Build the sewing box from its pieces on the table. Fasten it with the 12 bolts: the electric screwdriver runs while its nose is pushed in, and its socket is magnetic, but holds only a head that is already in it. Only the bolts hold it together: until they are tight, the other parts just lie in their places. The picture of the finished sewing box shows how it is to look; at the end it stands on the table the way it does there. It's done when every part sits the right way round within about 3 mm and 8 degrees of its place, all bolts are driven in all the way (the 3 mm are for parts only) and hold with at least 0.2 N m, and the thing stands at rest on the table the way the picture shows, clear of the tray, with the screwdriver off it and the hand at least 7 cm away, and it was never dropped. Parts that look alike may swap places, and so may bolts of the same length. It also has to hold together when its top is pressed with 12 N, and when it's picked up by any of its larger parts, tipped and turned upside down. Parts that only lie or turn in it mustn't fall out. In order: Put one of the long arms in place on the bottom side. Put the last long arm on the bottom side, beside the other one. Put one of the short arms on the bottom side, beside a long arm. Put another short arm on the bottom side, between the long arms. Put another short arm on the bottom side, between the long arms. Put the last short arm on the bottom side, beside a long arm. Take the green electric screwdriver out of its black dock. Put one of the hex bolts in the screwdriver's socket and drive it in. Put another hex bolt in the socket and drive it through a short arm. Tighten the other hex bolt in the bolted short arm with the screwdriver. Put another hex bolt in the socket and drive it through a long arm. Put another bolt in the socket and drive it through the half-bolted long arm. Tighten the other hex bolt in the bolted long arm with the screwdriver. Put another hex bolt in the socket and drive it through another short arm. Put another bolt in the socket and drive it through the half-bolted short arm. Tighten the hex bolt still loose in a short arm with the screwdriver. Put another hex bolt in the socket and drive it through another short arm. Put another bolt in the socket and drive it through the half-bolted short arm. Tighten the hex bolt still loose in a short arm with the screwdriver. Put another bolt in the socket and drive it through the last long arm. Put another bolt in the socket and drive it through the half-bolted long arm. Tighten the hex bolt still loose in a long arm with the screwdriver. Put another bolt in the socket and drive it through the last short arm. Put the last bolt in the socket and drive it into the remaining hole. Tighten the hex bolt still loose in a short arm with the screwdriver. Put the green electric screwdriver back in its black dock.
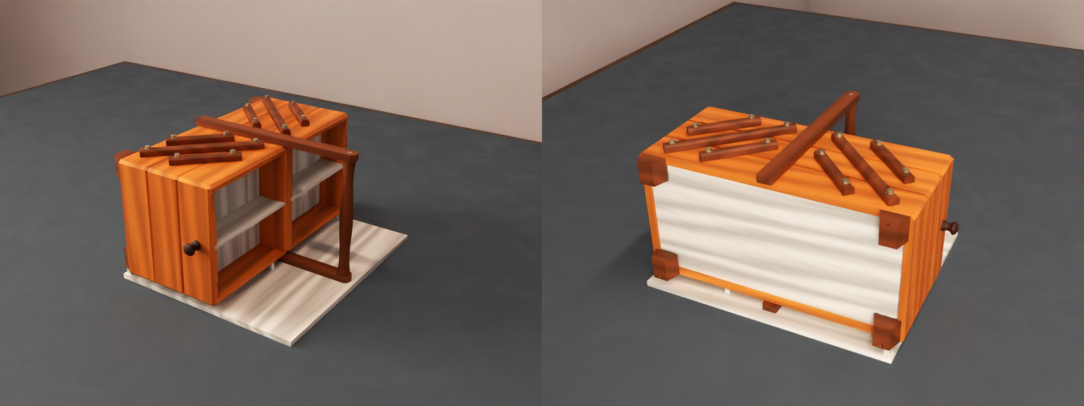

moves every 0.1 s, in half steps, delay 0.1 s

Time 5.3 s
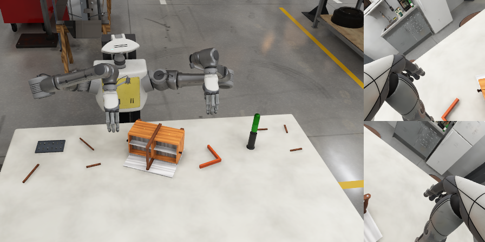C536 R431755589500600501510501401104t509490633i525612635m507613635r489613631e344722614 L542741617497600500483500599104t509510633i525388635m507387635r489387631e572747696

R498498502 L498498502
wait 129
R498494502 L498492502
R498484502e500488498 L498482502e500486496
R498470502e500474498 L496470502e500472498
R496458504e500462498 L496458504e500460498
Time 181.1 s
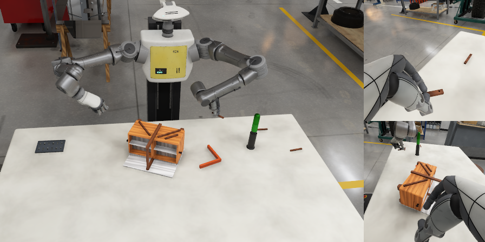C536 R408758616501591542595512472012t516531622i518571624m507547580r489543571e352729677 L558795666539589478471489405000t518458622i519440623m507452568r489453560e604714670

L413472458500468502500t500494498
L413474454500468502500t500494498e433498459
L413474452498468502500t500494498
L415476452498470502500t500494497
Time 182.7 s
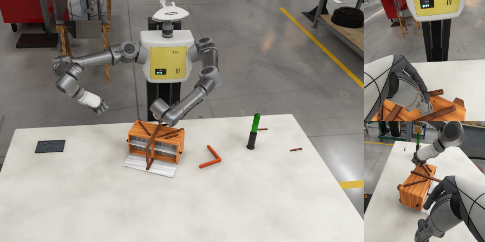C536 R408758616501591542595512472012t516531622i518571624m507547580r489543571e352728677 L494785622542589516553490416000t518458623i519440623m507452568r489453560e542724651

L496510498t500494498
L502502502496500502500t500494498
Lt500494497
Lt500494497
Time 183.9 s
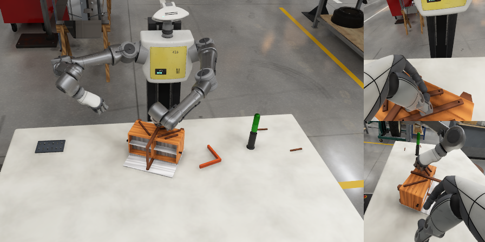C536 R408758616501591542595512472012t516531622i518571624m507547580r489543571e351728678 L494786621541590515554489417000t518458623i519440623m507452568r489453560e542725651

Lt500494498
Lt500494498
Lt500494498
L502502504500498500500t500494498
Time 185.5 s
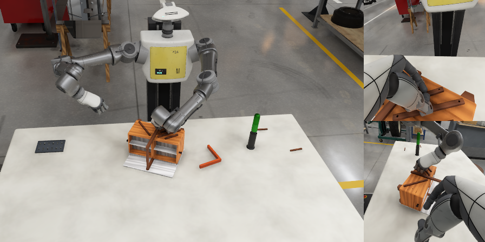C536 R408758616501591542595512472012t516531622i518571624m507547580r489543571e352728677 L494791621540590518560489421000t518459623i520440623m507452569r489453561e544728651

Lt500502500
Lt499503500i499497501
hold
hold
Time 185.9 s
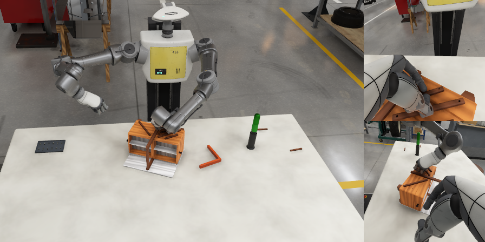C536 R408758616501591542595512472012t516531622i518571624m507547580r489543571e351728677 L494791621540590518560489421001t518461622i519437623m507452569r489453561e544728651

L502498504t500502500
L502496504
Lt500500501
Lt500499500m500501503r500501502
Li500501500m500501506r500502505
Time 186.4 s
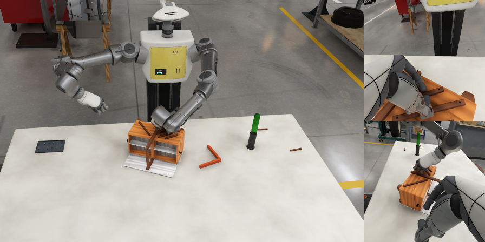C536 R408758616501591542595512472012t516531622i518571624m507547580r489543571e351728678 L494791621540590518560489421003t517463623i519436623m507452569r489453561e544728651

Lm500502508r500501506
Li500501500m500502505r500501506
Li500499500m500501504r500501505
Li500499500
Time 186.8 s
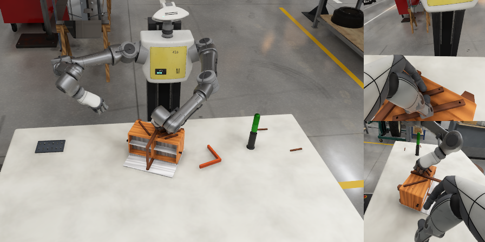C536 R408758616501591542595512472012t516531622i518571624m507547580r489543571e351728678 L494791621540590518560489421000t518462623i519437624m507454577r489456569e544728651

Lm500500502r500501502
Lm499499502
Li500501500r500500501
hold
Lm500499501
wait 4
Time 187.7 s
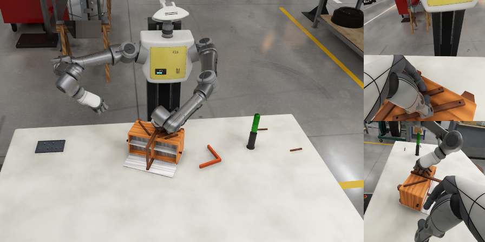C536 R408758616501591542595512472012t516531622i518571624m507547580r489543571e351728678 L494791621540590518560489421001t518462622i519436624m507453580r489456571e544728651

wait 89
L502496502
L504492502
L506484504500498500500
L517476509500492500500
L539470517500482500500
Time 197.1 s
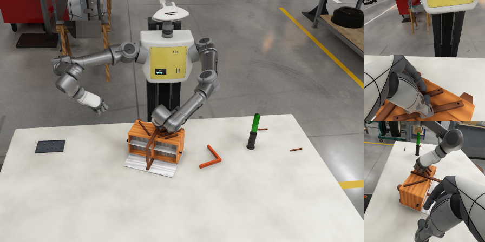C536 R408758616501591542595512472012t516531622i518571624m507547580r489543571e351728677 L496788622539590519562489422001t518462622i519436624m507453580r489456571e547726651

L563468524500470500500
L584466530500460500500
L594468534500456500500t500503500i500497500
L598472538502454502500t499506500i499494500
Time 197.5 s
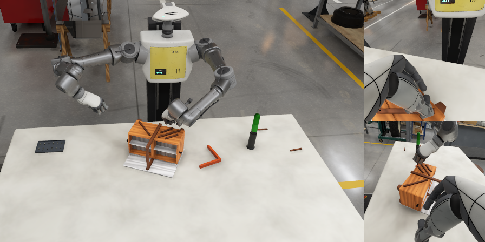C536 R408758616501591542595512471012t516531622i518571624m507547580r489543571e351728678 L512781628534590528580488442002t517463622i519436624m507453580r489456571e574720655

L598478538502452502500t499507500i499493500
L598486538502450500500
L598490538502450500500e620486572
L600492539502452502500
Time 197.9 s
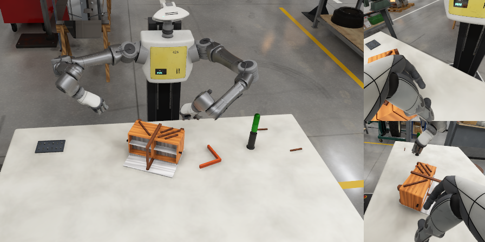C536 R408758616501591542595512471012t516531622i518571624m507547580r489543571e351728678 L533778638521590538596488475012t516469622i518429624m507453580r489456571e603716669

L600492539502452502500
L600492541502452500500
L599492543502452500500
L601492543502452500500
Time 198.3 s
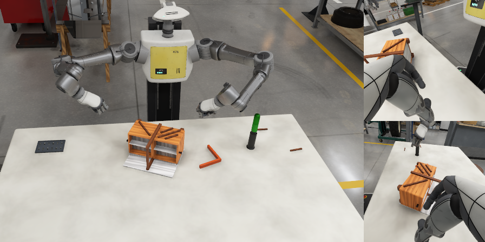C536 R408758616501591542595512471012t516531622i518571624m507547580r489543571e351728678 L553776647505590543599489511012t516469622i518429624m507453580r489456571e625713692

L602492541502452500500
L602494541500452500500
L599494543500452500500
L595494542500454500500
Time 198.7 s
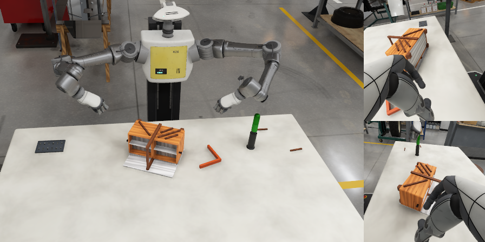C536 R408758616501591542595512471012t516531622i518571624m507547580r489543571e351728678 L574775657489590542588489546012t516469622i518429624m507453580r489456571e638709719

L595494542500454500500
L595492542502452500500
L595492542502452500500
L595496542500454500500
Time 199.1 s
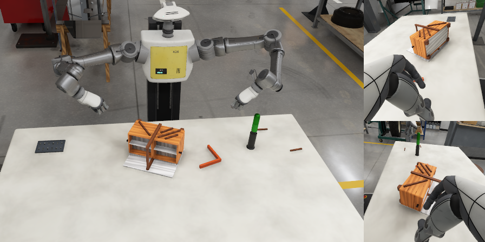C536 R408758616501591542595512471012t516531622i518571624m507547580r489543571e352728677 L594773666474590536566489575012t516469622i518429624m507453580r489456571e641704745

L591510542500456500500
L584532540500460498500
L578552535500462498500
L570566533500466500500
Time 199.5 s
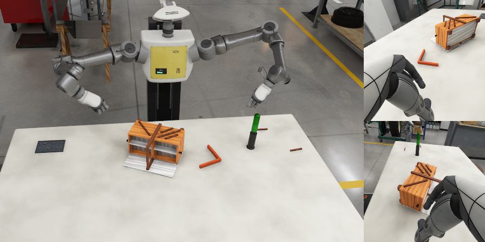C536 R408758616501591542595512471012t516531622i518571624m507547580r489543571e352728677 L614782675463590525536489593012t516469622i518429624m507453580r489456571e639700762

L566574530500468500500e496506524
L562578528500468498500
L560576528498470498500
L562578530498470498500
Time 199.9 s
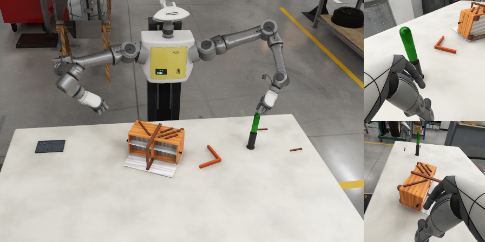C536 R408758616501591542595512471012t516531622i518571624m507547580r489543571e352728677 L628799681458590516513489599012t516469622i518429624m507453580r489456571e638701766

L562578528500468498500
L564576528500468498500
L560574528498470498500
L552568525498470498500
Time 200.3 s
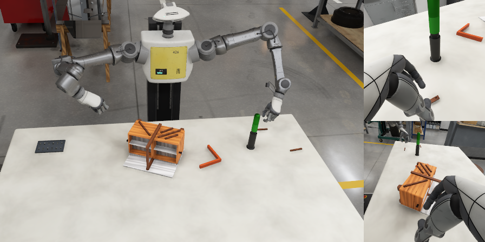C536 R409758616501591542595512471012t516531622i518571624m507547580r489543571e352728677 L641815687456589505489489599012t516469622i518429624m507453580r489456571e639704764

L539556521500476498500
L521534513500486498500
L508514507
L500504502500498498500
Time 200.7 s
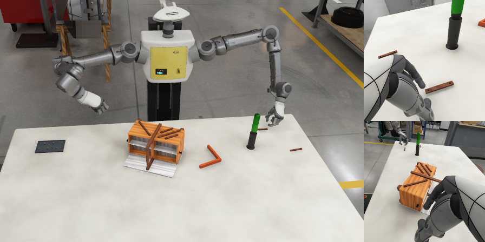C536 R409758616501591542595512471012t516531622i518571624m507547580r489543571e352728677 L646822690455590501480489597012t516469622i518429624m507453580r489456571e640706762

hold
hold
hold
hold
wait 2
